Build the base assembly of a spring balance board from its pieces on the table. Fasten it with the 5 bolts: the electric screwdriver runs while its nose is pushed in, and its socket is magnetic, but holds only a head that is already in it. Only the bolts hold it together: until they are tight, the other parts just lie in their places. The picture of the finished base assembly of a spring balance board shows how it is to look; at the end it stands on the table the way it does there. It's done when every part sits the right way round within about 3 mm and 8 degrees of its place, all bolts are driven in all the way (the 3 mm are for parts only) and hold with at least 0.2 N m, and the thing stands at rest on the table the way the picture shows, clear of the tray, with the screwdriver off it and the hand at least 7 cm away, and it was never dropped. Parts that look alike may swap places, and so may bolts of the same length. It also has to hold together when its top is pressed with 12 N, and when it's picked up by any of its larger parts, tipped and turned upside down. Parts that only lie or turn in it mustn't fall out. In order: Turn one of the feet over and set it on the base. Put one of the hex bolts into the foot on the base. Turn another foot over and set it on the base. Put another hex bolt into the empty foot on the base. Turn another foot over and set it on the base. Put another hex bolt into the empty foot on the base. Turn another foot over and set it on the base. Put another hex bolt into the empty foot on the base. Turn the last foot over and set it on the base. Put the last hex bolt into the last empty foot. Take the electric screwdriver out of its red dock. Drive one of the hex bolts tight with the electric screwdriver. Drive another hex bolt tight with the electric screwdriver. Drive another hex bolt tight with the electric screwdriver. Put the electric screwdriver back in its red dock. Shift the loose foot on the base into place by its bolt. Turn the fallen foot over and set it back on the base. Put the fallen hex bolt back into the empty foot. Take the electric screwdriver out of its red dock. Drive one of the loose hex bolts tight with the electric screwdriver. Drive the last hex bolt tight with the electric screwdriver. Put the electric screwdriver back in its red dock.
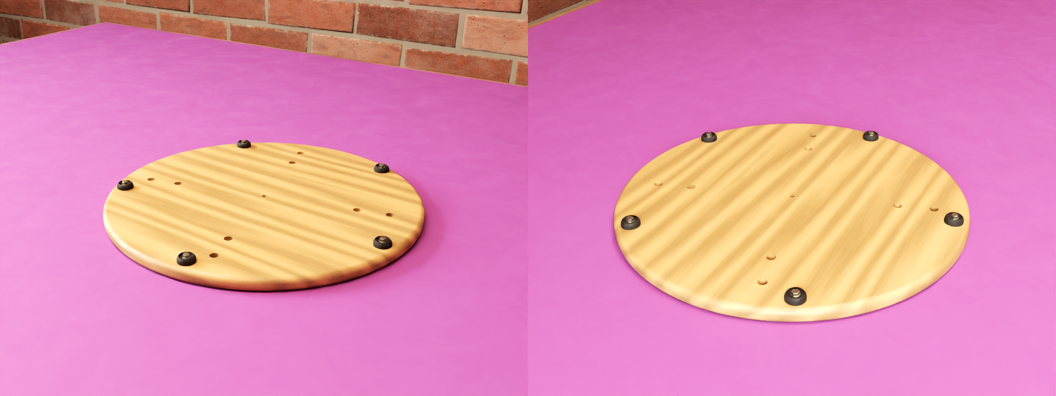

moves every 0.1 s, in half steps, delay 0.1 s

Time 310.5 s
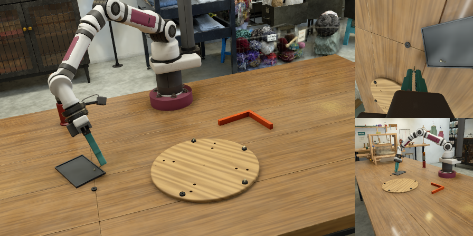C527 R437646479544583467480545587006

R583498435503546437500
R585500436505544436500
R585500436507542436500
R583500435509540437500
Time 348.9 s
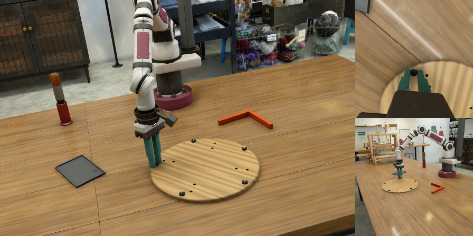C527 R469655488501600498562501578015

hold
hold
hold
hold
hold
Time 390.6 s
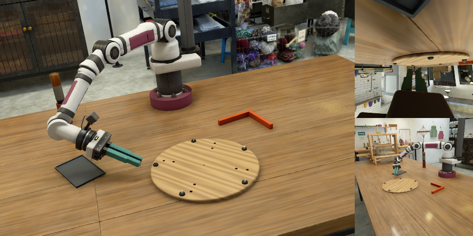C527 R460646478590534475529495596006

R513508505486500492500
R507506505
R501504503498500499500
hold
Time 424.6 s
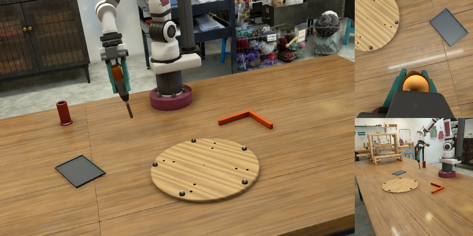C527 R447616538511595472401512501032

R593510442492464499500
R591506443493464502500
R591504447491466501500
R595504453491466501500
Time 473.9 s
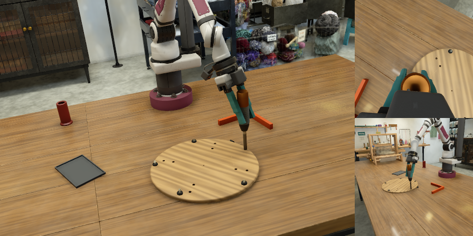C527 R537629497530591473427504432032

hold
hold
hold
hold
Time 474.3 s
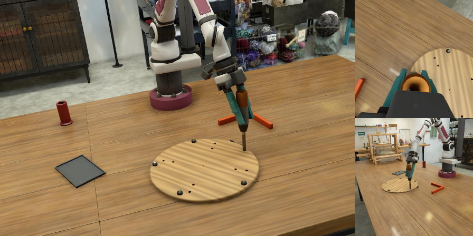C527 R536630497529592472427502431032

hold
hold
hold
hold
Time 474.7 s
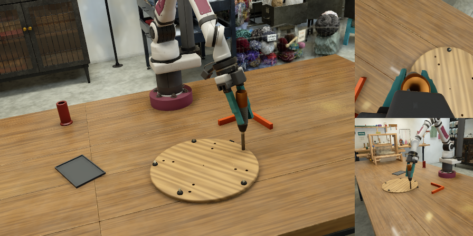C527 R536630497528592474427502431032

hold
hold
hold
hold
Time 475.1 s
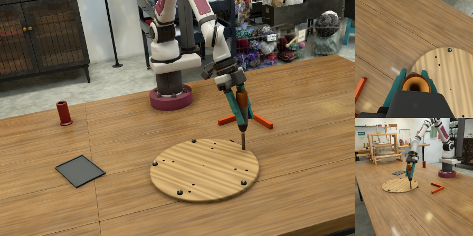C527 R536630497529592474427503431032

hold
hold
hold
hold
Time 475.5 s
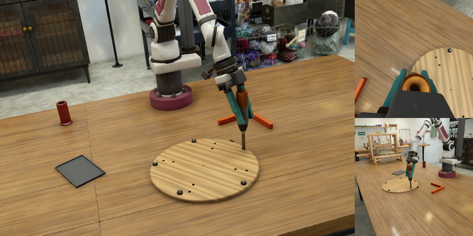C527 R536630497529592473427503432032

hold
hold
hold
hold
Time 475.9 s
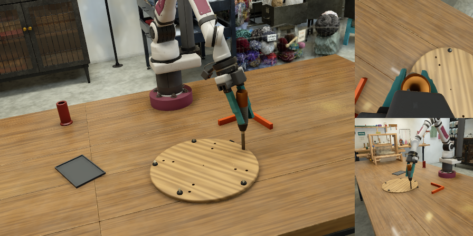C527 R537630497530592474427504431032

hold
hold
hold
hold
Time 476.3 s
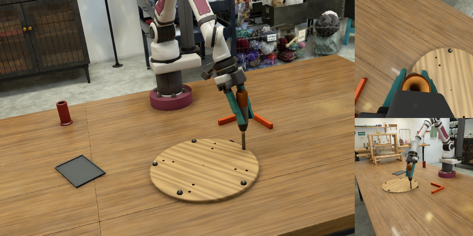C527 R537630497530592474427504431032

hold
hold
hold
hold
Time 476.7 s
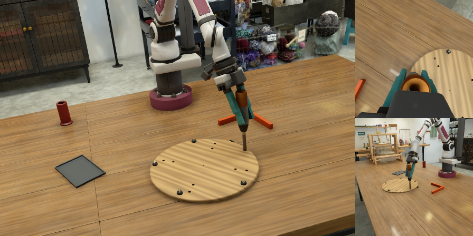C527 R536630496529592472427502431032

hold
hold
R501508503
R503502503
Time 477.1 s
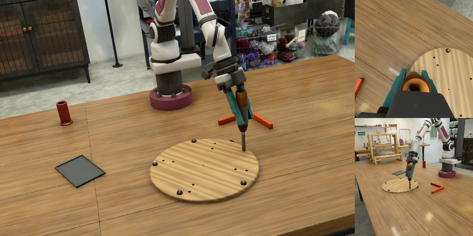C527 R536630497527592472427501431032

R504496501
R504490500
R501486498
R498476499
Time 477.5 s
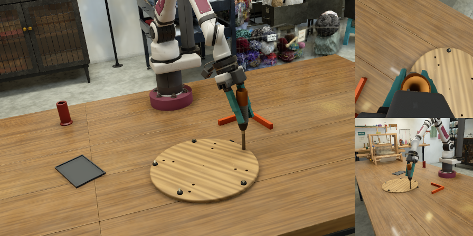C527 R536629497529592473427503431032

R498470499
R498472499
R498478499
R498482499
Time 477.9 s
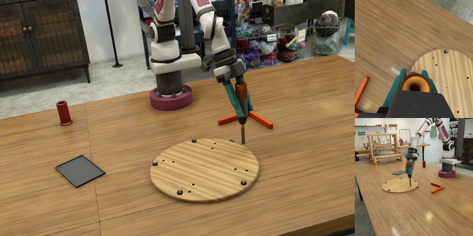C527 R536623497529592473427503431032

R501488498
R500494500
hold
R500498500
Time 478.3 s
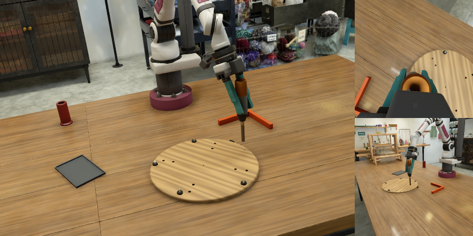C527 R536621497529592473427503431032

hold
R500498500
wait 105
R498494495
R497490486500502500500
R492490471500508500500
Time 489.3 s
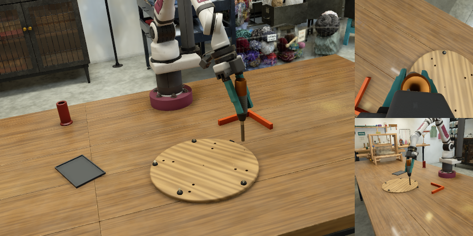C527 R536621496529592473427503431032

R489494457502514501500
R481496437502518501500
R474498423502522501500
R468500415500526500500
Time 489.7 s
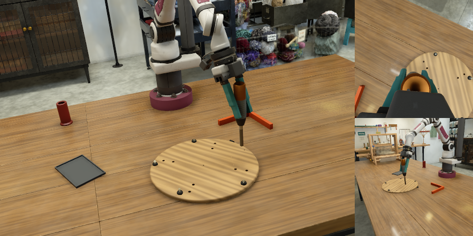C527 R533620485525593473420504440032

R470500411498528499500
R470498416498526499500
R472496423496524500500
R476498435496520500500
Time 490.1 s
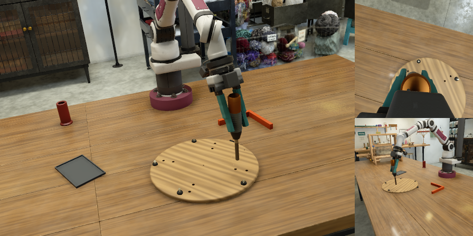C527 R527620467520593469410505456032

R479502449496516500500
R487506467496512500500
R493508480
R497506490
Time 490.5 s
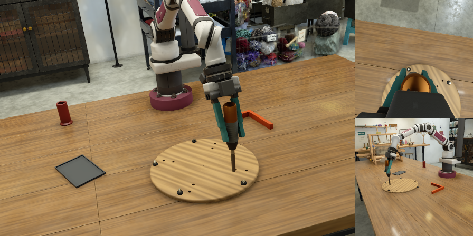C527 R523621458516592465406503465032

hold
hold
hold
R499498502500502500500
hold
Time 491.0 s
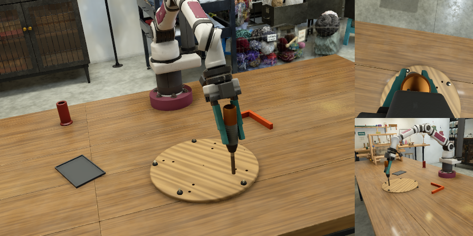C527 R523622457516592465406503466032

R500498500
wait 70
R503498499
R509500499497500501500
R513500499497502503500
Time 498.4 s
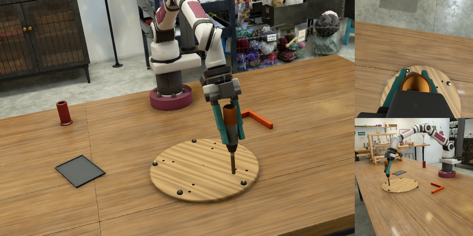C527 R523622457516592465406503466032

R520502499497502503500
R522504500497500503500
R519504501497500503500
R517504500497500503500
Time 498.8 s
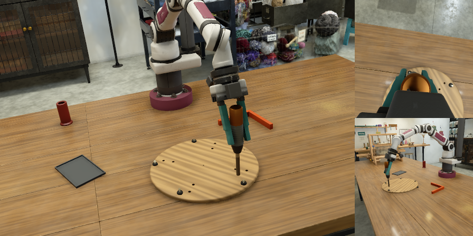C527 R527623457513592462406500467032

R511504500497500501500
R506504500
R504502501
R502500501
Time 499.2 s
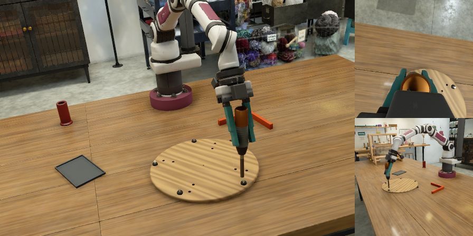C527 R529624457512591461406499467032

hold
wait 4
R501502498
R501506498
R500510500
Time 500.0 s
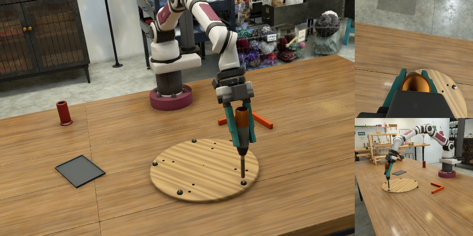C527 R529625457512591461406499467032

R500512500
R500510500
R500512500
hold
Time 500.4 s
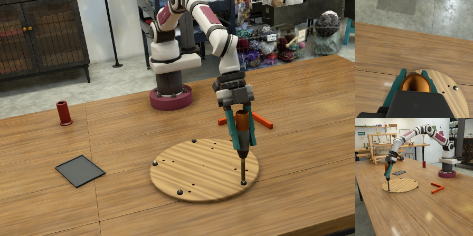C527 R529626456512591461406499467032

hold
R499508502
hold
R497510501501500503500
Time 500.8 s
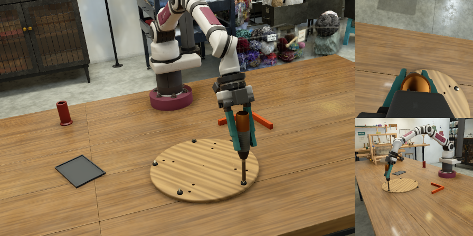C527 R530627456513591460406499467032

R499510502
R499510502
hold
R499510502
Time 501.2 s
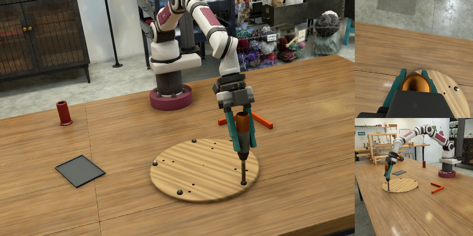C527 R530628456512591460406498467032

hold
R499510502
R499510502
hold
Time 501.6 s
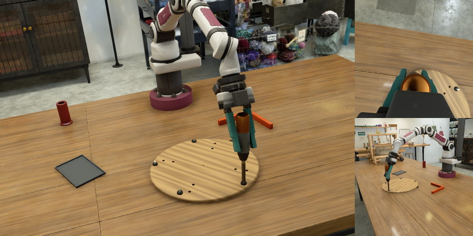C527 R530628456512591460406498467032

R499510504
hold
R499510502
R499510502
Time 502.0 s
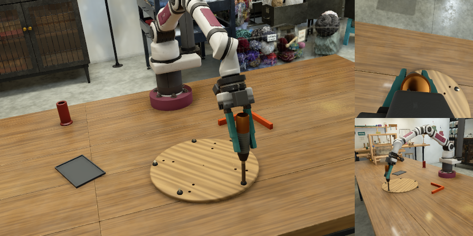C527 R530628456512591460406498467032

hold
hold
hold
hold
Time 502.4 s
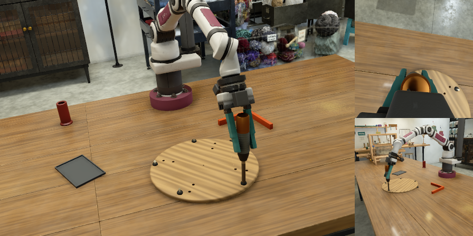C527 R530628456512591460406498467032

R497510501504500500500
R496512500505500498500
R494512500505500498500
R494512500507500498500
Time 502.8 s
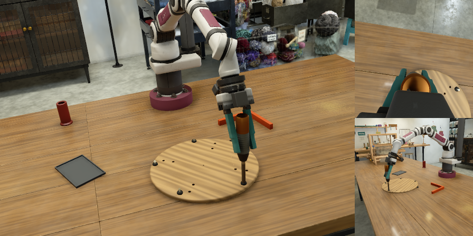C527 R529628456513591461406500467032

R494512500507500498500
hold
R497512503504500500500
hold
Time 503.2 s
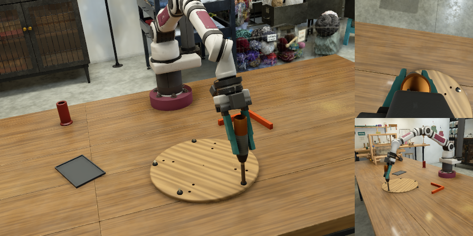C527 R529629455516592464406503467032

hold
hold
hold
R499512504
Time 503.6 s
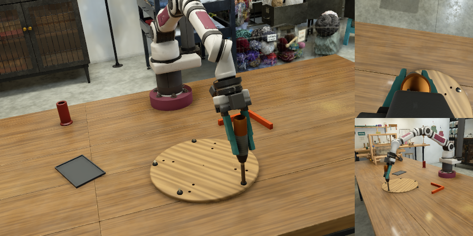C527 R528629455516592464406504467032

hold
hold
hold
hold
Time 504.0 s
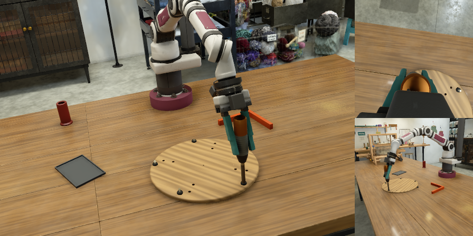C527 R529629455516592464406503466032

hold
hold
hold
hold
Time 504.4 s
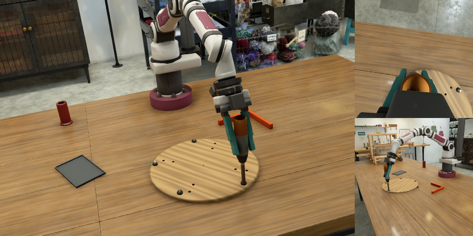C527 R529629455516592464406504467032

hold
hold
hold
hold
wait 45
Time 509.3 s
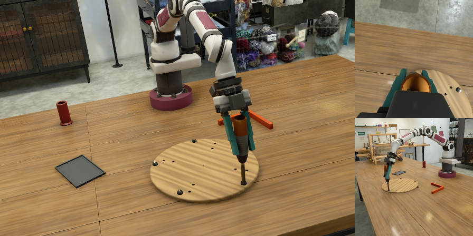C527 R529629455516592464406504467032

hold
hold
hold
hold
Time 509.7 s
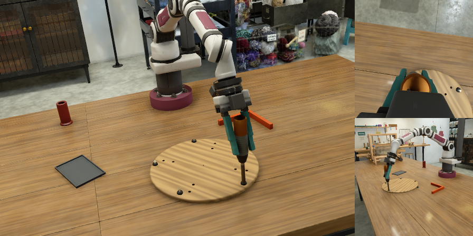C527 R529629455516592464406504467032

hold
hold
hold
hold
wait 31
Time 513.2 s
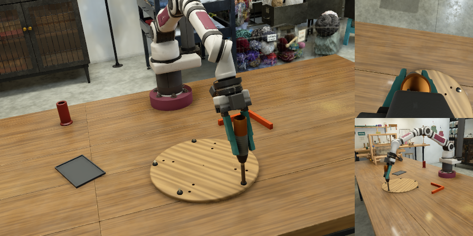C527 R529629455516592464406504467032

hold
hold
hold
hold
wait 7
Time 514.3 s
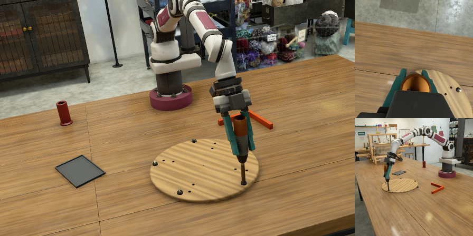C527 R529629455516592464406504467032

hold
hold
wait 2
R499506502
R500500500
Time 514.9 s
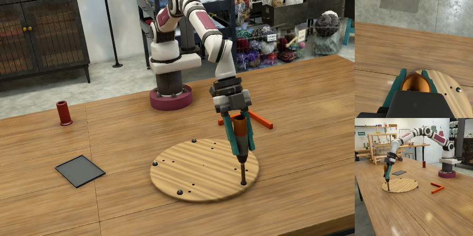C527 R529629455516592464406504467032

R494502500504500495500
R488504498506500490500
R482504497508500484500
R480504497508500479500
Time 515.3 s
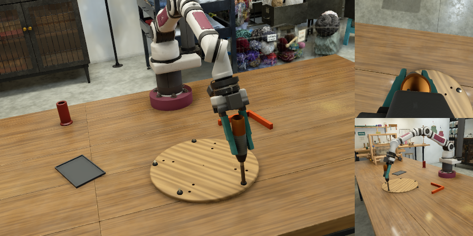C527 R527628454522592467406510466032

R476506495509500476500
R477506493509502476500
R478506491509502478500
R479506492508500479500
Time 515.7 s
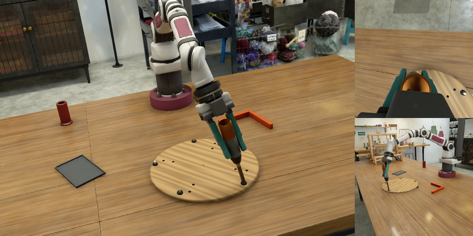C527 R523629453537589472409527467032

R483504494506500483500
R487502495503502486500
R493496497
R494490498
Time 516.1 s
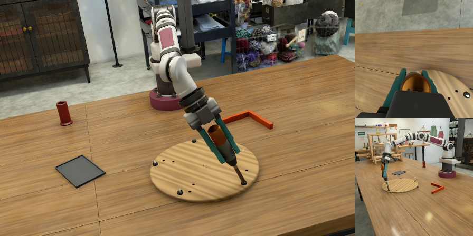C527 R519630452549584476414541469032

R494486500499500502500
R489486500501500503500
R471486502499502508500
R454486504499506515500
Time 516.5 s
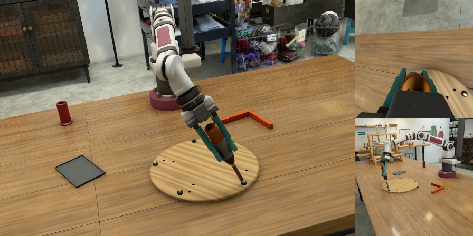C527 R517628451548584476414541470032

R435486507500508517500
R422486513501508520500
R413482520500510522500
R410478521500510522500
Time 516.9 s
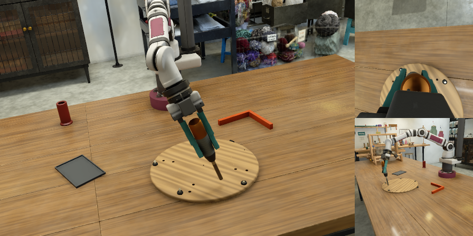C527 R505625453537589473408530474032

R413478514498510523500
R423484505493508523500
R438492495491504522500
R452498492491502518500
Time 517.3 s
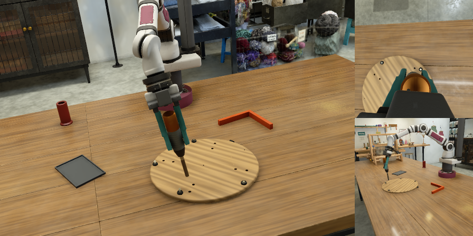C527 R487621456520593468403514480032

R468506494493500512500
R484508496496500509500
R494506498
R498500499
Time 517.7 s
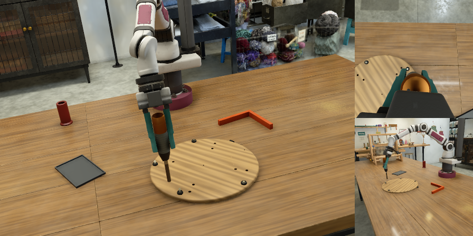C527 R480622454511593464402504480032

hold
hold
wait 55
R503502499
R503506497
